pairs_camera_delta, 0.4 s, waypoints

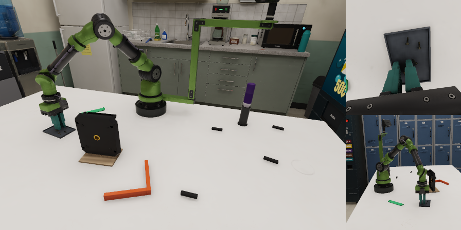R -511 48 849, -2 89 46, -39 42 -82, 13. Camera 468, 3 -88 -47

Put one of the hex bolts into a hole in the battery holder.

position x=+0 y=+2 z=+1 grip=+1
